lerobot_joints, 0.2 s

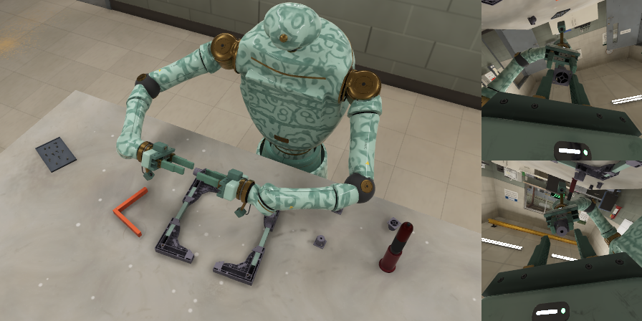R joints 70 53 -58 87 -41 73 40, 567 -159 170, 0 100 0, -87 0 -50, 48. L joints 73 22 -62 87 143 -43 90, 566 -94 171, 0 -100 0, 86 0 50, 32. Torso joints 172. Base. Camera 1241 361 1134, -60 -30 -74, -44 90 0
{"right_j1.pos": 70.3, "right_j2.pos": 53.3, "right_j3.pos": -57.7, "right_j4.pos": 87.3, "right_j5.pos": -41.3, "right_j6.pos": 73.2, "right_j7.pos": 40.1, "right_grip.pos": 44, "left_j1.pos": 72.9, "left_j2.pos": 21.6, "left_j3.pos": -61.6, "left_j4.pos": 87.4, "left_j5.pos": 143.4, "left_j6.pos": -43.0, "left_j7.pos": 89.6, "left_grip.pos": 29, "t1.pos": 172.5, "forward.pos": 0.0, "left.pos": 0.0, "turn_left.pos": 0.0}

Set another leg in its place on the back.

{"right_j1.pos": 70.4, "right_j2.pos": 52.3, "right_j3.pos": -58.0, "right_j4.pos": 88.1, "right_j5.pos": -41.4, "right_j6.pos": 71.0, "right_j7.pos": 41.3, "right_grip.pos": 44, "left_j1.pos": 72.9, "left_j2.pos": 21.6, "left_j3.pos": -61.6, "left_j4.pos": 87.4, "left_j5.pos": 143.4, "left_j6.pos": -43.0, "left_j7.pos": 89.6, "left_grip.pos": 20, "t1.pos": 172.5, "forward.pos": 0.0, "left.pos": 0.0, "turn_left.pos": 0.0}
